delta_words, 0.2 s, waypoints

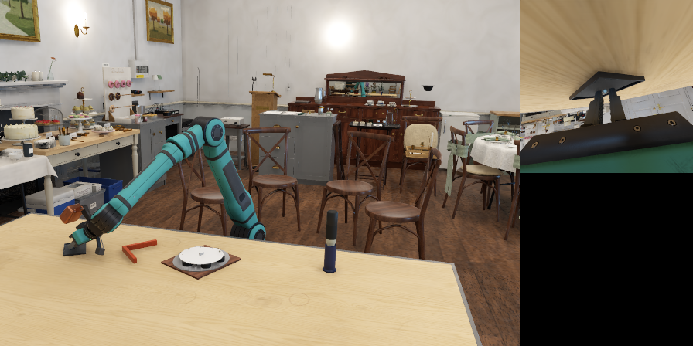R -681 653 1560, -71 61 36, -45 0 -89, 12. Base. Camera 671, 0 23 97, 100 -2 0

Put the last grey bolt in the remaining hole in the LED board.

R down 2 tipaway 0 close 12
